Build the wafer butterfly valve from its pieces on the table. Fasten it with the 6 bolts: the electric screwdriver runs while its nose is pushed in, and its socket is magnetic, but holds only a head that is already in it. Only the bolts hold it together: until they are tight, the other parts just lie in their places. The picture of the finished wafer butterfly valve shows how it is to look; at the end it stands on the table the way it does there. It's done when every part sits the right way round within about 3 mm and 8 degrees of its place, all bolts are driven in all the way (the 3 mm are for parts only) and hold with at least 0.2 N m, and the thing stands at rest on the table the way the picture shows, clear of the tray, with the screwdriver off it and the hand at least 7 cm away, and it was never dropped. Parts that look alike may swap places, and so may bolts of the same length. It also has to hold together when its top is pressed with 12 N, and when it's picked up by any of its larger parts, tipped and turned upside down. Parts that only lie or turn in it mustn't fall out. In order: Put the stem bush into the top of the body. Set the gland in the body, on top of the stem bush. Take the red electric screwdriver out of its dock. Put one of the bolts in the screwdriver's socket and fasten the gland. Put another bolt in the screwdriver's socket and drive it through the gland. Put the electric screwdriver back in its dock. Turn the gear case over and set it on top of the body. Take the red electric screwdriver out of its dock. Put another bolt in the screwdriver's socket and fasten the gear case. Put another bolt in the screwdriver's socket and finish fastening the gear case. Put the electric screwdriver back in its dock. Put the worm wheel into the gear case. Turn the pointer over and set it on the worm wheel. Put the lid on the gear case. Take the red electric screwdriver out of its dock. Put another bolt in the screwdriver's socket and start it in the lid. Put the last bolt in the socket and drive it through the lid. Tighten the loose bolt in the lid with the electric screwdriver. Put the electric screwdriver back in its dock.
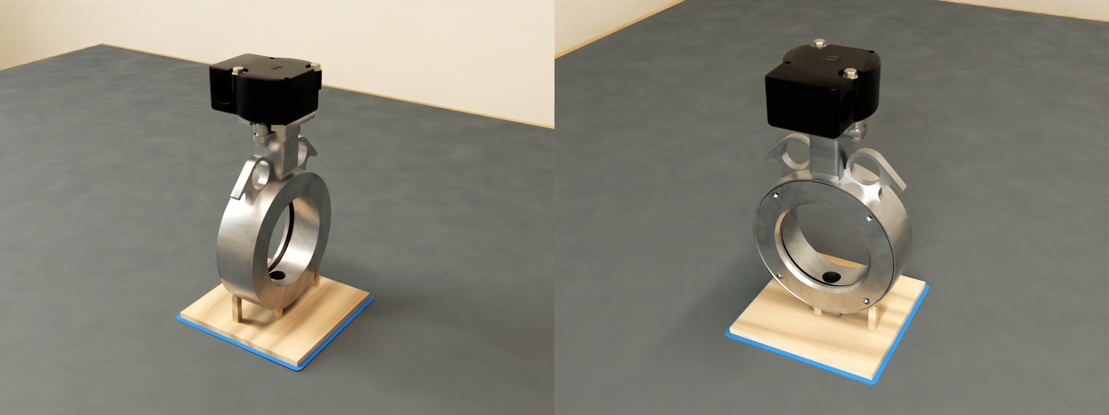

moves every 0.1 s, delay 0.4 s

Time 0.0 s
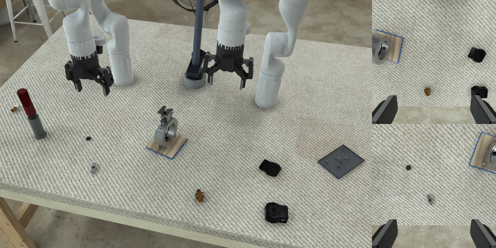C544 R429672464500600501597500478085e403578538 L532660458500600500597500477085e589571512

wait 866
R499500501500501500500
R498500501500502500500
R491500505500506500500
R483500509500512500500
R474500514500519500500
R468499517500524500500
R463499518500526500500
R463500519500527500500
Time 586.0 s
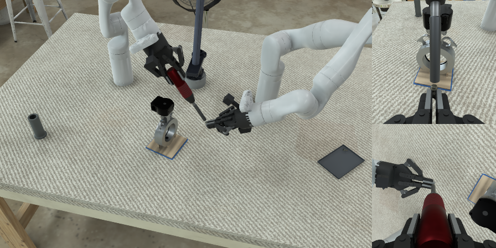C544 R494662470550584482415552505035e438570557 L523704460419552527531499595004e641612469

hold
L499499501
hold
L499500501
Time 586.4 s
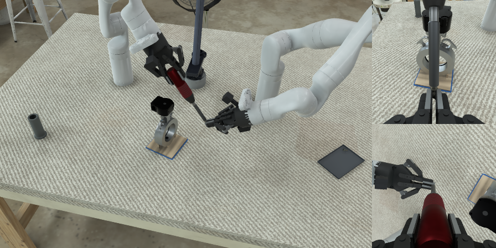C544 R494662470550584482415552505035e438570557 L522702461419553526531500595004e640611470

L498500500
L498500498
L499499497
R501500500497495500500 L501498498
R500500500494490501500 L502498500
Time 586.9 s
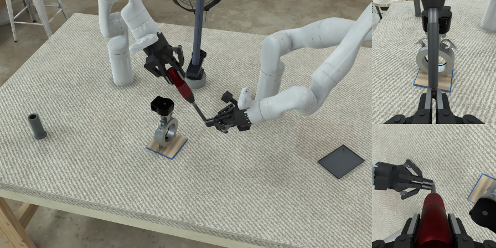C544 R494662470550585482415552505035e438570557 L522702461420553526531499595004e640610470

R500500500491485502500 L502498502
R500500500488481504500 L500499503
R501499500486478504500e493500499 L499500503
R501499500486477504500e489500497 L498500502
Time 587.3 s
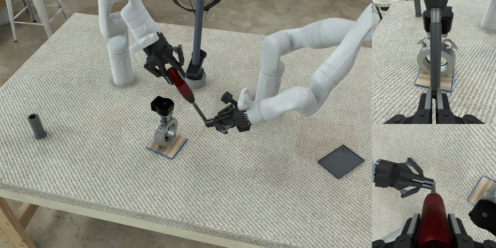C544 R494662470551584481414551496035e438570557 L522702460420553526531499595004e640610470

R501499500485477504500e487500497 L498500500
R501499500484477504500e486500498 L498500499
R500499500485476503500e486500497 L499499499
R500499500486476503500e486501494 L500499499500500500495
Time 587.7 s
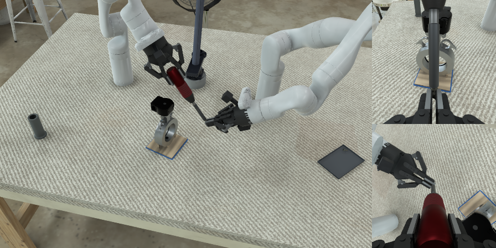C544 R494662470551584482418542461035e435570556 L522702461420553526531499595004e640610471

R499499500485477504500e485501495 L501500499
R500499501485477504500 L501501500
R500499500486477504500e490501495
R500499500489481503500 L500500500
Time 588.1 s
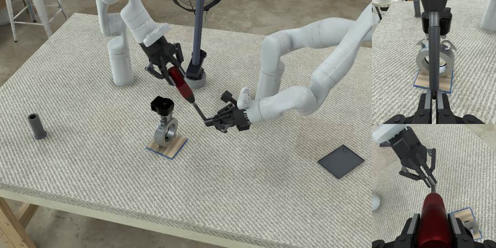C544 R494662469552583482433527431035e431570555 L522702461420553527531499595005e640610470

R500498500496493501500
R499499500504506498500
R500499500509514497500
R500499500509515497500
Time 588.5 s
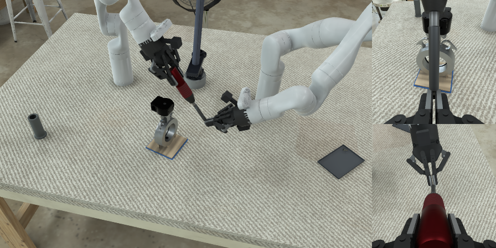C544 R494662469553583482462504407035e425570553 L522702461419553526531499595003e640610470

R500499500506509498500
R500499500502503499500
hold
hold
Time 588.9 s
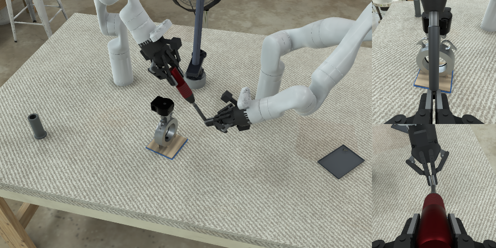C544 R494662469553583482449513415035e425570554 L522702461420553526531499595003e640610470

hold
hold
hold
hold
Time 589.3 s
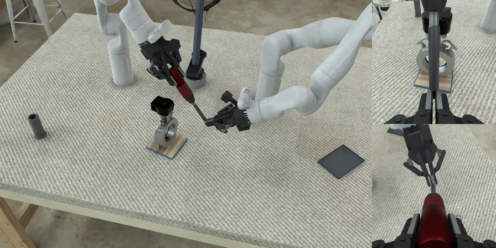C544 R494662469553583482447515417035e425570554 L522702461420553526531499595003e640610470

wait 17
L500501500500500500514
L500501500500500500509
hold
hold
hold
hold
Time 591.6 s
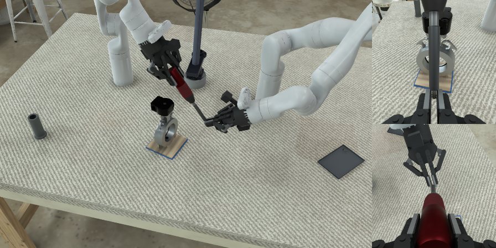C544 R494662469553583482447515417035e425570554 L522702461420553526531499595021e640610470

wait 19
R500498500 L501500500
R498495501 L504499499
R496492502 L507499498
R491486502501501501500 L515500496
R487480503502502503500 L523502496500500498500
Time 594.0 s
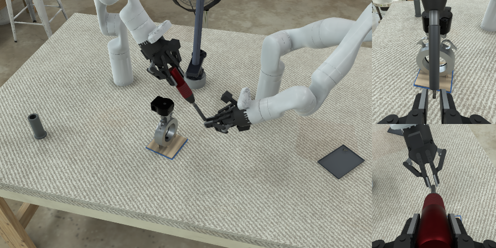C544 R494662469553583482447515417035e425570554 L522702461420553526531499595015e640610470

R485474503504504507500 L533505496499499495500e505486518
R486473504506506510500e510499502 L539507499499499493500
R486475503508508513500 L545508500499499491500
R485477502508509515500e516502488 L546509502499499490500
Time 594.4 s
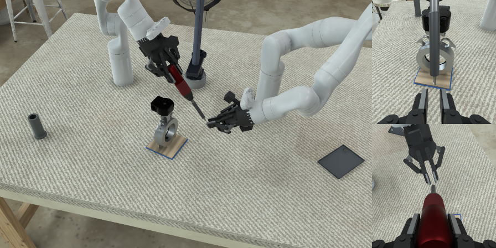C544 R492658470552584482446516417035e425569557 L527702460420554526531499595015e643609473

R484478501509510517500 L546509502498499489503
R485479501508511518500 L546509503498499489503
R486484501507511517500 L546510503498499489503
R489492501506509515500 L549511503499499488495
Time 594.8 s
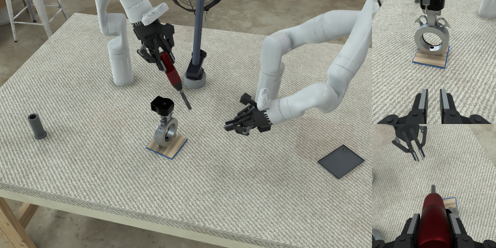C544 R485647472535593487436514424035e430570555 L544705459426562524529498596015e644601484

R491500501505507512500 L551511503499499487500
R495507500 L552511503498499487500
R498508500501501503500 L550511502497499488500
R500506500 L548511502498498488500
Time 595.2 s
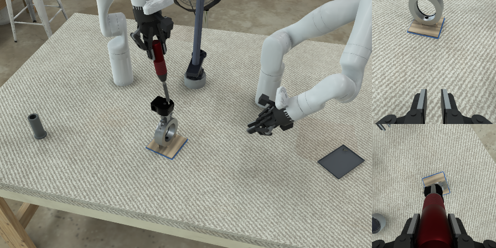C544 R478639472510599494423504436035e437572545 L564709460436574520526497597014e643593494

L547510502498498488500
R500500500 L549510502498498488500
L551510502497498488500
L552510502497498488500
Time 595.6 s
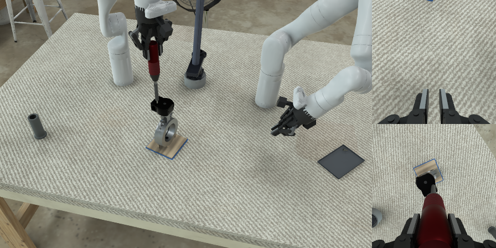C544 R476642473501600498420499440035e439573543 L585714462449585516523495597013e641588502

L551510502497498488500
L549510501497498488500
L547509502497498488500
L548509503497498488500
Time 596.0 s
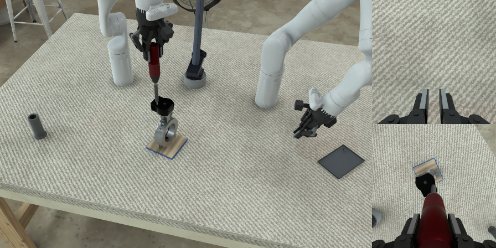C544 R477642473501600497420499440035e439573543 L607718463463592511519495598013e639585507

L550510503497497488500
L550511502497497488500
L547511502497498489500
L540513502497498490500
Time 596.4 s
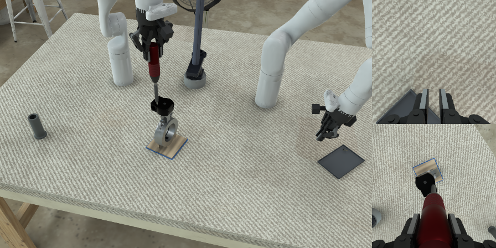C544 R477642473501600497420499440035e439573543 L628722464479598506515497599013e638584510

L530514501497499492500
L516514500
L506511500499500498500
L502507499
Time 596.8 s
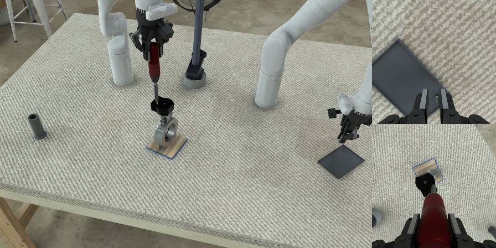C544 R477642473501600497420499440035e439573543 L649727465494600502511499599013e640585510

L500503500
hold
hold
hold
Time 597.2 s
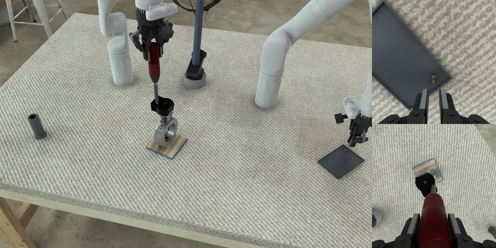C544 R477642473501600497420499440035e439573543 L655732465500600499510501599013e642587508

hold
hold
hold
hold
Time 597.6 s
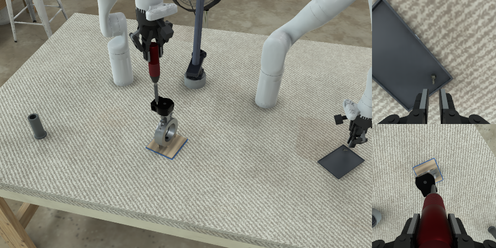C544 R477642473501600497420499440035e439573543 L655732465500600499510501599013e642587508

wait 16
R499500500
R499502500
R499503500
R500502500
hold
hold
hold
hold
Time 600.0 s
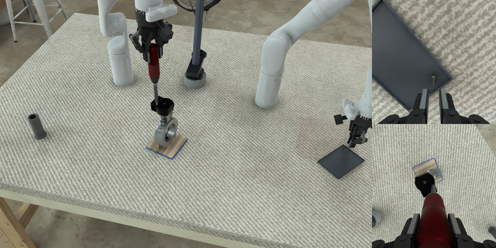C544 R476643473501600498420499440035e439573543 L655732465500600499510501599013e642587508

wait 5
R499500500
R499502500
R500502500
R500502500
R500502500
R500502500
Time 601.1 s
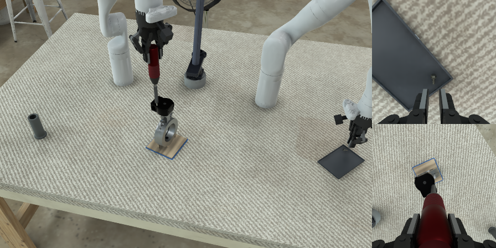C544 R476644472501600497420499440035e439573543 L655732465500600499510501599013e642587508

R500502500
R500502500
R500502500
R500502500
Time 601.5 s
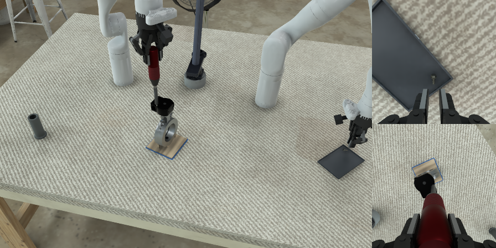C544 R476645472501600497420499440035e439573543 L655732465500600499510501599013e642587508

R500503500
hold
R500503500
hold
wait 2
